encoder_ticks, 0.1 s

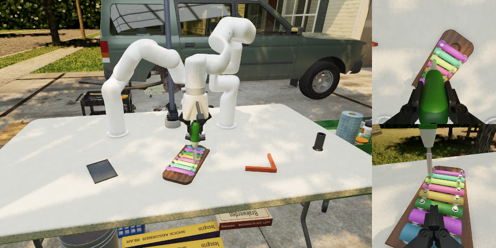R joints 82 37 -2 119 -75 74 155, 342 67 805, 90 -27 -33, -29 -96 0, 0. L joints 6 11 31 111 -7 61 40, 478 38 959, 1 1 -100, 0 -100 -1, 35. Camera 1308 -144 1360, -90 16 -41, 17 99 0
2983,2467,2027,3398,1198,2892,3808,0,2114,2170,2404,3306,1966,2737,2507,35

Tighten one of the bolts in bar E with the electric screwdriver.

2980,2470,2028,3399,1197,2885,3809,0,2114,2170,2404,3306,1966,2736,2507,0
